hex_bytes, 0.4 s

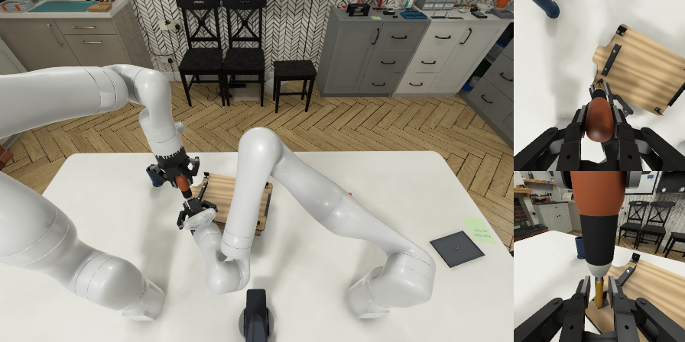R -219 682 411, -49 30 82, 86 0 51, 27. L -225 556 420, 0 100 1, 97 0 23, 34. Camera 1581, 0 77 63, 100 0 0

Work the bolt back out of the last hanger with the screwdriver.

800800800800800800B06800800800800800800FFF
